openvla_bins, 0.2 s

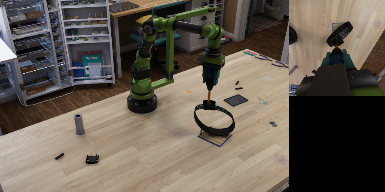R 287 -67 1425, 2 86 51, 84 26 -47, 38. Camera 1757, -3 -86 -52

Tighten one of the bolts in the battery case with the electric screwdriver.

128 130 129 128 128 128 75
